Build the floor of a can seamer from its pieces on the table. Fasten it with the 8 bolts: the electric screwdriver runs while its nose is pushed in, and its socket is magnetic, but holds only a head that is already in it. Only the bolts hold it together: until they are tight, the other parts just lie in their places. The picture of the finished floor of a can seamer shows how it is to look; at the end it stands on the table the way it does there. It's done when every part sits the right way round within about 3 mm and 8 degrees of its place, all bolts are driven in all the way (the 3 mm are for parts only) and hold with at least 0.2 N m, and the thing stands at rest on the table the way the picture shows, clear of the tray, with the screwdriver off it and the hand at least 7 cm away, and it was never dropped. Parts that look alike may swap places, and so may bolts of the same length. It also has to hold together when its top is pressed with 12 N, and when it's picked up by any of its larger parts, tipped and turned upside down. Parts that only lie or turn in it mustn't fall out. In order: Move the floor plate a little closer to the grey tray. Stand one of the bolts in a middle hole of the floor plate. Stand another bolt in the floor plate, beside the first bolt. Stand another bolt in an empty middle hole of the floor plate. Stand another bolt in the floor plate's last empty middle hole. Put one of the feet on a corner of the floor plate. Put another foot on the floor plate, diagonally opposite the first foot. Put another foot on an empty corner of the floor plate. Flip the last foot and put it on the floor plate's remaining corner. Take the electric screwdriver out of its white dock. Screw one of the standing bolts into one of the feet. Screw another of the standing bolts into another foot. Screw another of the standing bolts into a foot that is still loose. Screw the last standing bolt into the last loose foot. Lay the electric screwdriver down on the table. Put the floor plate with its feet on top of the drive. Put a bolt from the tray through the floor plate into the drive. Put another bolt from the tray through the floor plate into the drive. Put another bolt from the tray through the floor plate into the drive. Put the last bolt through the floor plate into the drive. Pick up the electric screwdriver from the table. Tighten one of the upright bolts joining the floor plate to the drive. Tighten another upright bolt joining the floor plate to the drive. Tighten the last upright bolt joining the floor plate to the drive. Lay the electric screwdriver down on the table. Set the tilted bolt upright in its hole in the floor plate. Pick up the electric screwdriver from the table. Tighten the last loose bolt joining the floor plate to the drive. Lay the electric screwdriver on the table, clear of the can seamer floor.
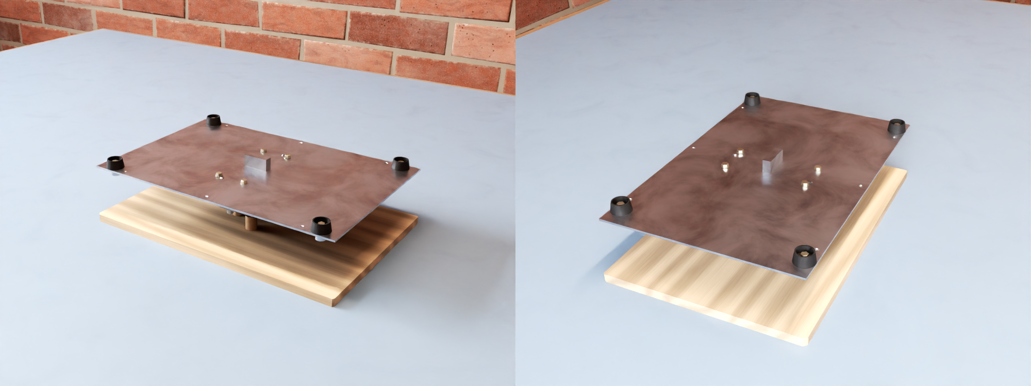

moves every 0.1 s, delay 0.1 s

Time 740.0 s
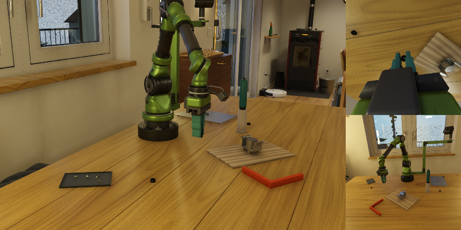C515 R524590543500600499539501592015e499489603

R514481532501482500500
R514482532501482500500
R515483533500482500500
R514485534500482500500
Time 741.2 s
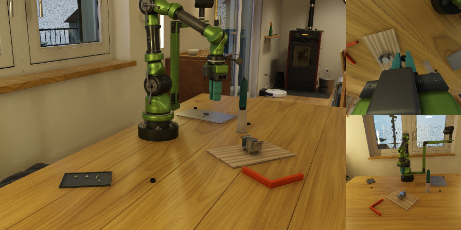C515 R541572589500600500457500590015e479486627

R509507538500483500500
R508509538501482500500
R508510537501482500500
R509511537501482500500
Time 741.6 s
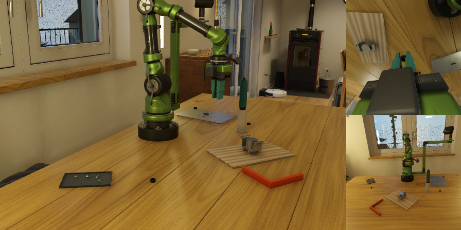C515 R545574606500600500434500575015e477487628

R509514536500482500500
R508516536500482499500
R507518536501482499500
R506519536501483500500
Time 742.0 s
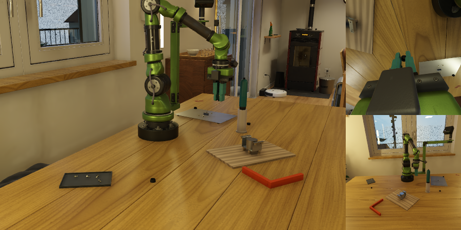C515 R549580623500600499416500554015e480486627

R507520535501483500500
R507520534500482500500
R506520534500482500500
R505521535501482499500
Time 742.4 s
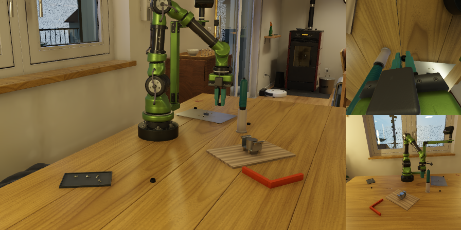C515 R552589638499600499405500530015e491486625

R504522534501482499500
R503523533500484500500
R502524531500487500500
R501523526501491499500
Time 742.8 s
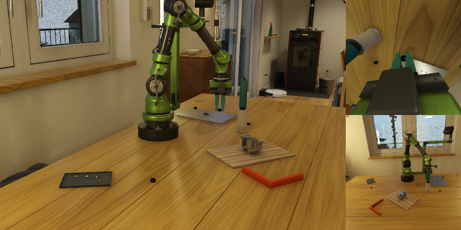C515 R553599653500600499400500503015e505488624

R501521520501494500500
R501518515500497500500
R501514510
R501510506
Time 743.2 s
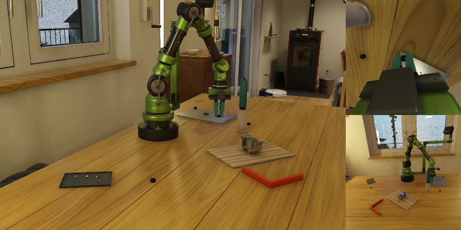C515 R554609663500600499400500493015e517492628

R500505502
hold
hold
hold
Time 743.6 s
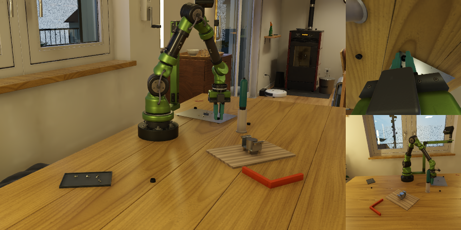C515 R554611664500600499400500493015e520494629

R500500500
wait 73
R501503500
R501506500501500500500
R501506501
R500505500
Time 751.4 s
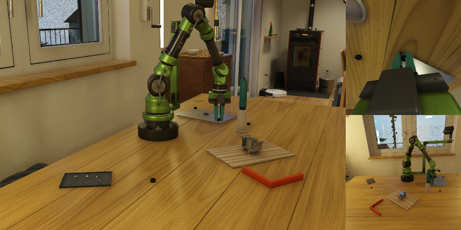C515 R554613664500600500400500493015e521494629

R501504500
R500503500
R500502501
hold
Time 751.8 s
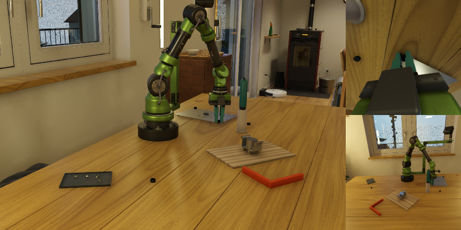C515 R554615665500600500400500493015e522495630

R500501500
hold
hold
hold
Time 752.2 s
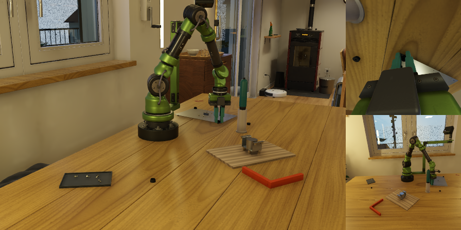C515 R554615665500600500400500493015e523495630

hold
hold
Re495498508
hold
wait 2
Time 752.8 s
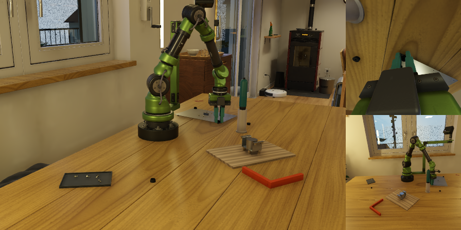C515 R554615665500600500400500493015e521495632

hold
R500500500500499500515
R500500500500499500511
hold
hold
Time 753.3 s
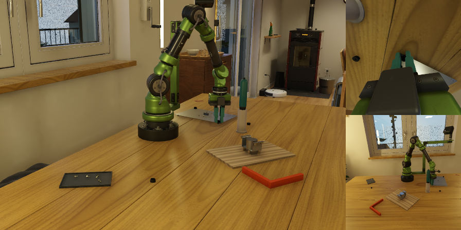C515 R554615665500600500400500492015e521495632

hold
hold
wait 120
R500493498
R500484496
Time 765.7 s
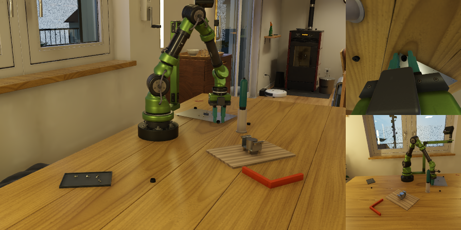C515 R554615664500600500400500492026e521495632

R499477489500501500500
R497473480
R496470472500502500500
R495469465500503500500
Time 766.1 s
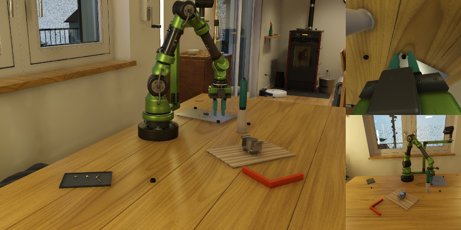C515 R553604658500600501400500494026e512490627

R494469460500503500500
R493470458500504501500
R491472457499504501500
R490475456499504500500
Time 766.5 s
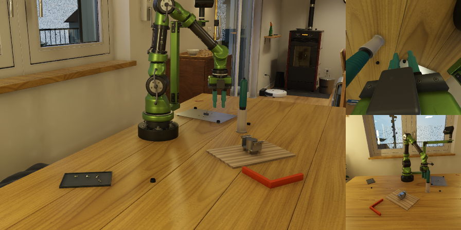C515 R551590640500600501400500499026e492486624

R490477455499505500500
R489478455499505501500
R487479454500504501500
R486481453500504501500
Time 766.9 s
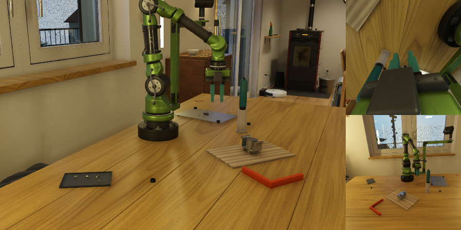C515 R546580621501600501400501506026e478486626

R486483452499505501500
R486484452499505500500
R486487452499504500500
R485490451499504501500
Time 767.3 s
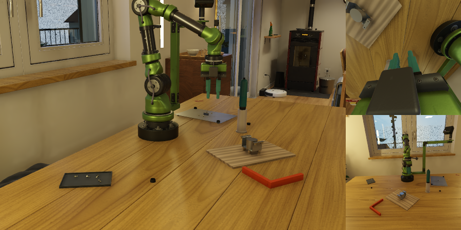C515 R540572600501600502401501513026e472487628

R482493451499505501500
R480495451499505501500
R479500452499504501500
R479504453499504501500
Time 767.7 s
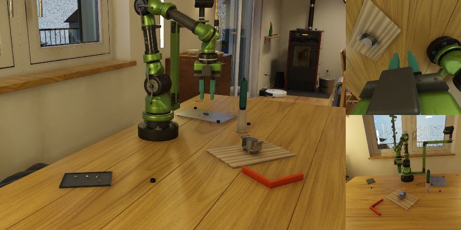C515 R532569579501600501402500520026e475487627

R478508454499505500500
R477511455499505500500
R477514457499504501500
R477516457499504501500
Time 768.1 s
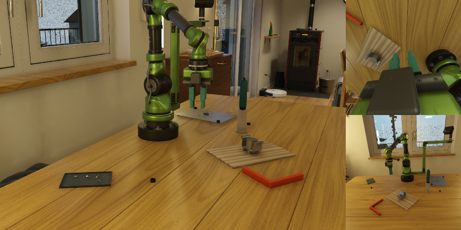C515 R522573559501600501403500526026e483486621

R477517457499505500500
R476517458500505500500
R476519459500504500500
R476521459499504500500
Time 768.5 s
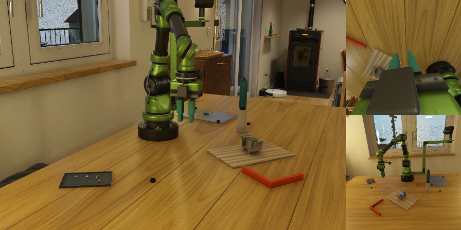C515 R512581541500600501406500533026e495487609

R476524460499504500500
R475526461499504501500
R475527464499505500500
R475526467499504500500
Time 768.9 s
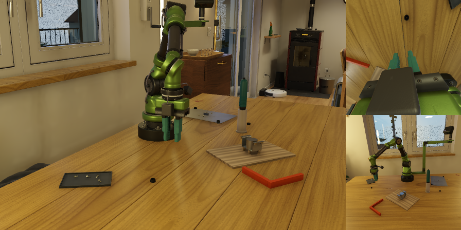C515 R501592523500600501408500539026e503494592

R476525471499503500500
R478523474500503500500
R483521479
R487520485
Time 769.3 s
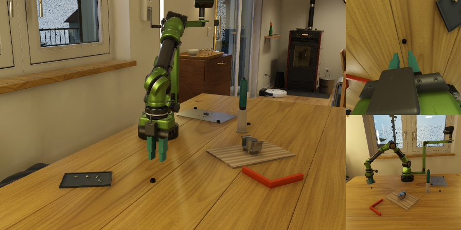C515 R490602511500600501410500543026e503503577

R492518490
R496514494
R499508497499500500500
hold
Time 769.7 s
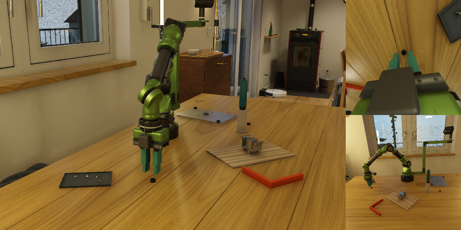C515 R487609507500600501410500543026e502509570

hold
hold
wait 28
R500504500
R500510500
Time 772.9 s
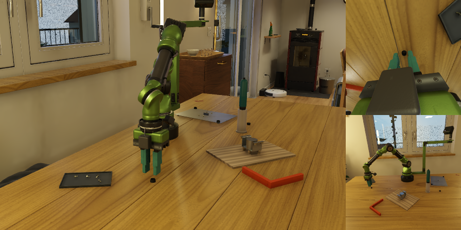C515 R487610507500600500410500543026e502509570

R499512501
R499510501500501500500
R500509501
R500508500
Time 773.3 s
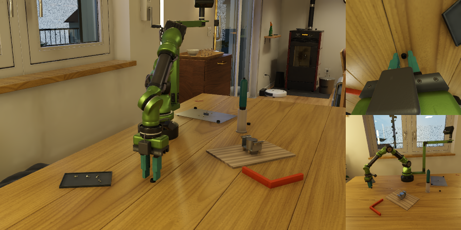C515 R487614507500600500410500544026e502511568

R500506500
R500504500
R500503500
hold
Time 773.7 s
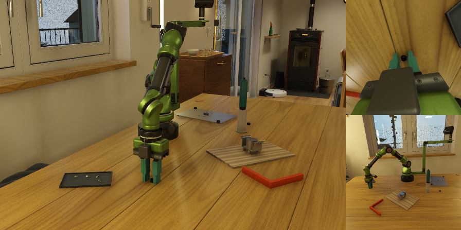C515 R487617507500600500410500544026e503512567

R500501500
R500501500500500500474
hold
hold
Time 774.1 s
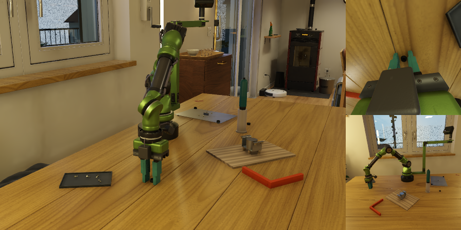C515 R487617507500600500410500544024e503512566

hold
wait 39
R502494500
R504486501
R509478502
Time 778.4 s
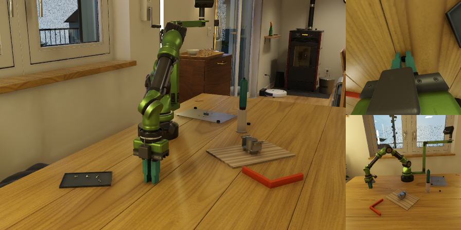C515 R487616507500600500410500544016e503512567

R516473504500498500500
R524469507500495501500
R531468511500493500500
R535467513500490500500
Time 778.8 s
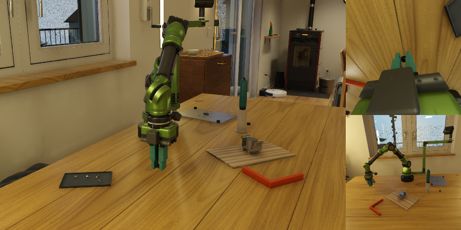C515 R494605509500600500409500541016e505506574

R537466515501487500500
R538466517501486500500
R537466518500485500500
R536467519500484500500
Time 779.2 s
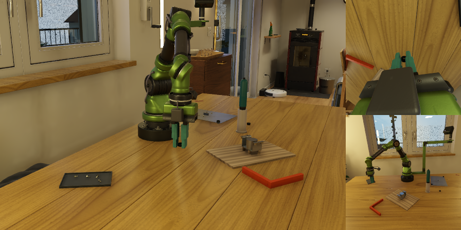C515 R510590516500600500403500523016e507498586

R536469520501484500500
R536471522501485500500
R536474524500485500500
R536476526500485500500
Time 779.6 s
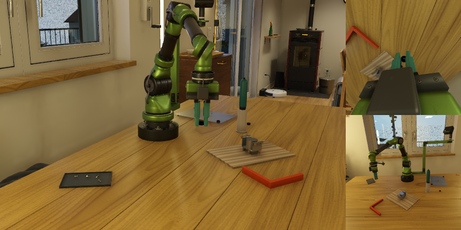C515 R526576525500600500400500499016e506493596

R535476528501484500500
R534476530501484500500
R534477531500485500500
R533479533500485500500
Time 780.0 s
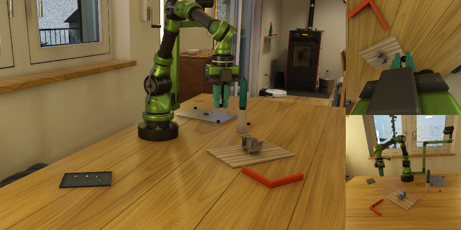C515 R542565537499600500403499475016e505490604

R533480534501485499500
R532482535501485499500
R530484538500484500500
R529485539500484500500
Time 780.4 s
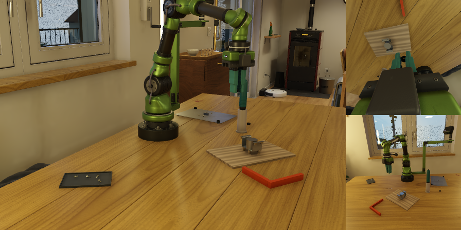C515 R556556553500600500411500454016e504489609

R529486539500485500500
R528490542501485500500
R527493544501485500500
R526496545500485500500
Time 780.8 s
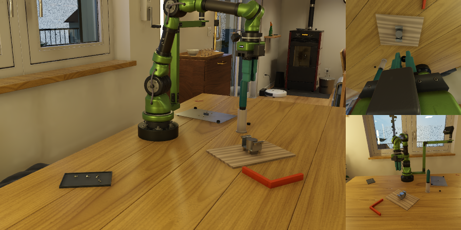C515 R569550571500600500425500434016e504488613

R524499546500485500500
R521502547500485500500
R518505548500484500500
R516509547501484500500
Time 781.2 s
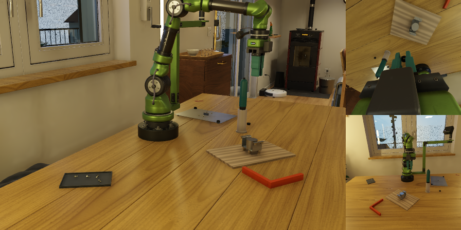C515 R579549591499600500443499418016e506489616

R515512545501485500500
R514514546500485499500
R512516548500485499500
R510517547501485500500
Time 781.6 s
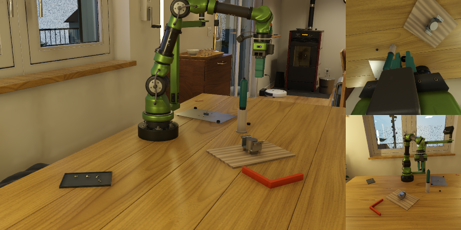C515 R586554612500600500464499407016e509489619

R507518546501484500500
R505521546500484500500
R503522546500485500500
R502523545500485500500
